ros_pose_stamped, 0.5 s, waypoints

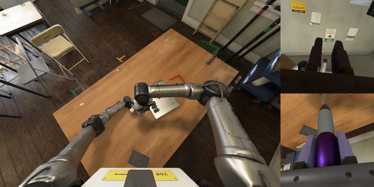R 339 -25 299, -26 -11 -96, 37 -93 0, 36. L 344 -20 87, -58 -81 -7, 82 -58 0, 20. Base. Head 0 69. Camera 216 0 883, 36 0 -93, 0 -100 0
right_pose: {position: {x: 0.3392, y: -0.0247, z: 0.2990}, orientation: {x: 0.972, y: 0.189, z: -0.138, w: 0.028}}
right_gripper: {position: 0.0360}
left_pose: {position: {x: 0.3438, y: -0.0196, z: 0.0868}, orientation: {x: 0.649, y: 0.335, z: -0.606, w: 0.313}}
left_gripper: {position: 0.0203}
base: {forward: 0.0000, left: 0.0000, turn_left: 0.000}
head: {pan: 0.002, tilt: 1.200}

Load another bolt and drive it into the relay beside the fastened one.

right_pose: {position: {x: 0.3396, y: -0.0246, z: 0.3003}, orientation: {x: 0.972, y: 0.189, z: -0.138, w: 0.028}}
right_gripper: {position: 0.0001}
left_pose: {position: {x: 0.3437, y: -0.0207, z: 0.0878}, orientation: {x: 0.649, y: 0.335, z: -0.606, w: 0.314}}
left_gripper: {position: 0.0083}
